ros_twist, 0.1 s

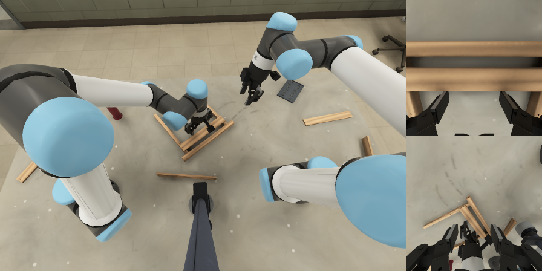R 381 -201 231, -12 19 -97, -98 -15 9, 59. L 354 -8 35, 0 0 -100, -59 81 -1, 85. Camera -97 -3 844, 45 -2 -89, -5 -100 0

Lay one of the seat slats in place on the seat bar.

right_twist: {linear: {x: 0.000, y: 0.000, z: 0.000}, angular: {x: 0.00, y: 0.00, z: 0.00}}
right_gripper: {position: 0.059}
left_twist: {linear: {x: -0.011, y: -0.011, z: 0.000}, angular: {x: 0.00, y: 0.00, z: 0.00}}
left_gripper: {position: 0.085}
